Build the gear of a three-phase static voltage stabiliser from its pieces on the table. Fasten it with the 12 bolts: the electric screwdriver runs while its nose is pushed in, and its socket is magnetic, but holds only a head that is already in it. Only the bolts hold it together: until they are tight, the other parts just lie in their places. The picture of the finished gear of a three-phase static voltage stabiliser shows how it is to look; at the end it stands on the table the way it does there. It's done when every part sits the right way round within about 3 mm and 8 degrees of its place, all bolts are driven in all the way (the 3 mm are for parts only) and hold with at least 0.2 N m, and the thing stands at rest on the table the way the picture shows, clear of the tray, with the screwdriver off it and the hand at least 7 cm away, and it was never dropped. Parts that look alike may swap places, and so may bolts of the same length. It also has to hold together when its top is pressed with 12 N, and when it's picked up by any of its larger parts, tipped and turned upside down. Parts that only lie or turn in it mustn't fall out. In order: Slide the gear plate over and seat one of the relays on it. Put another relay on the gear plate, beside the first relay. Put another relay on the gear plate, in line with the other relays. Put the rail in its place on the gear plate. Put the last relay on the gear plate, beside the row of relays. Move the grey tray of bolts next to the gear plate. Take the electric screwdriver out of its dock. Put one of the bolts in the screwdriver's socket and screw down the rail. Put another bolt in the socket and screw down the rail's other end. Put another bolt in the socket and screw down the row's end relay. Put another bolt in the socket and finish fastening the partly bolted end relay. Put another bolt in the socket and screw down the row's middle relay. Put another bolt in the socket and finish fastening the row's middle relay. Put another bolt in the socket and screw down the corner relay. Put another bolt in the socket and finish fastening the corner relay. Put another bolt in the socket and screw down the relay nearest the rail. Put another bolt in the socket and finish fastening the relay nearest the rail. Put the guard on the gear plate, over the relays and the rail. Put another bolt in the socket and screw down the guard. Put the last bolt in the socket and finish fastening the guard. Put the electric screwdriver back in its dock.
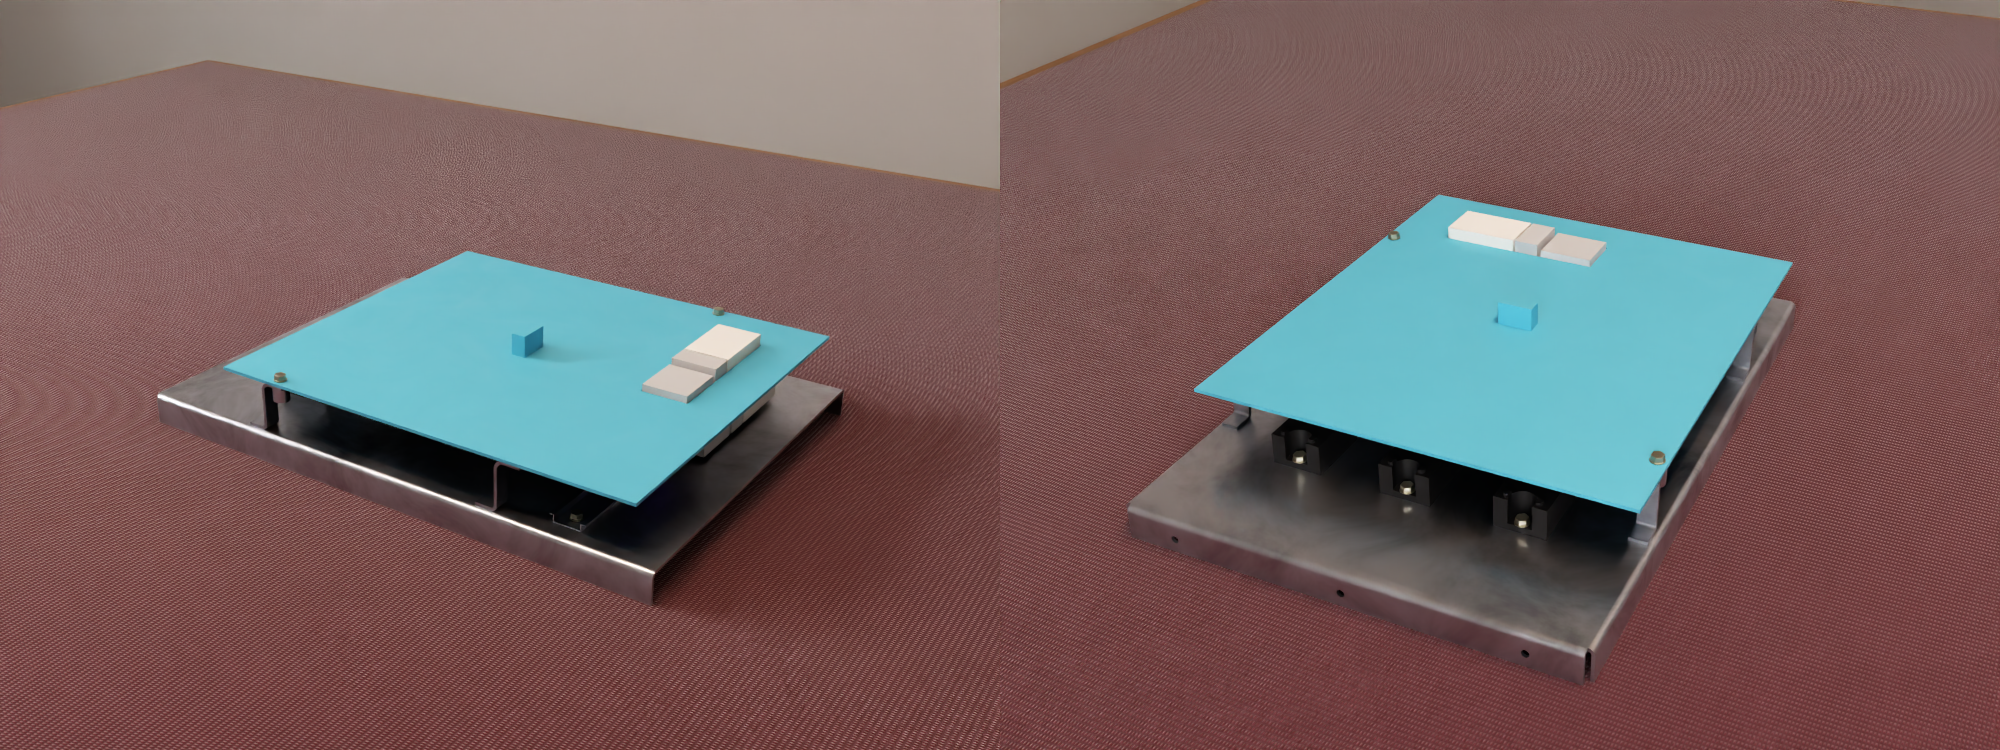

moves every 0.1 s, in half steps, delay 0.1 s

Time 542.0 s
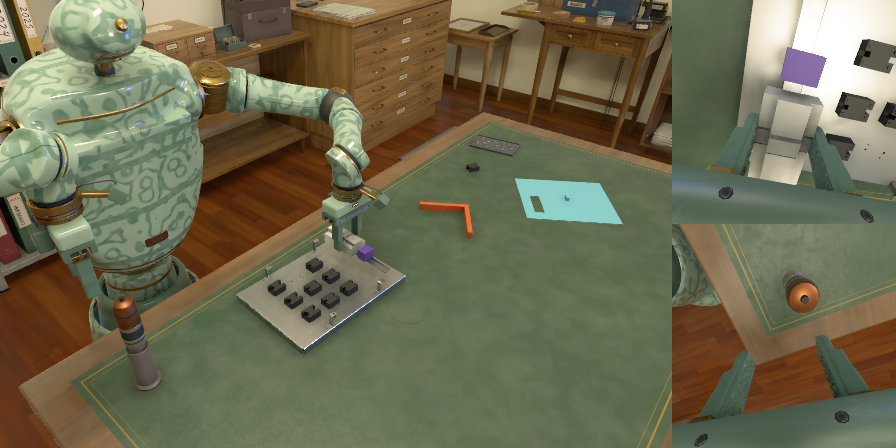C534 R403633403500600500564500423060e335592383 L508677486500600500428500430047e502623559

hold
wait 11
L500504500
L500510500500498500500
L500516502
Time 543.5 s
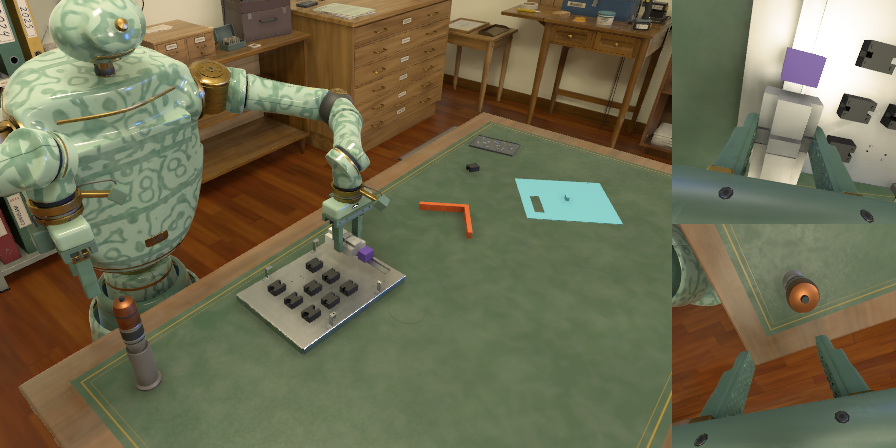C534 R403633403500600500564500423060e335592383 L508679486500600500429500430047e502624559

L502522504498498498500
L502526502
L500524500
L498518500
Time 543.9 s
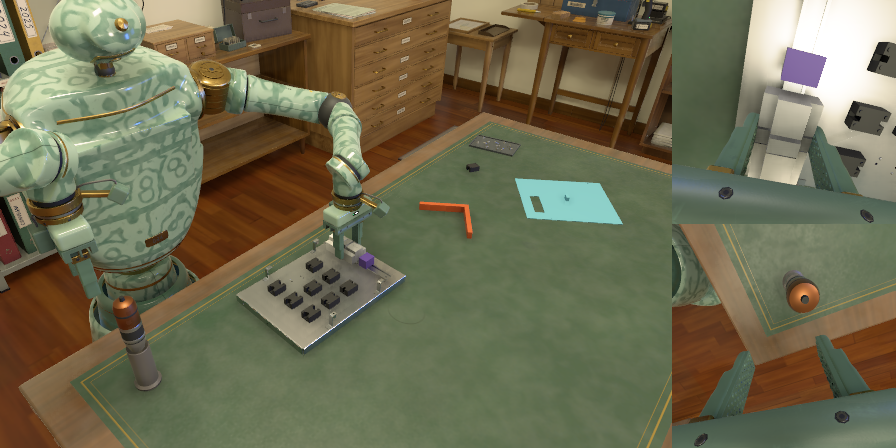C534 R403633403500600500564500423060e335592383 L509684487501600499429500429047e501626559

L498512500
L498506500
L500502502
L500502502
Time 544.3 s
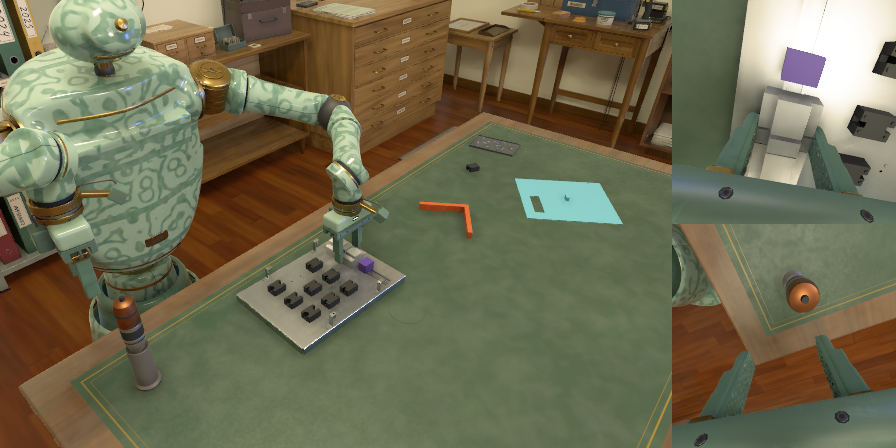C534 R403633403500600500564500423060e335592383 L509686487500600500430500429047e501627559

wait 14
L498500502498502500500
L498500504
hold
hold
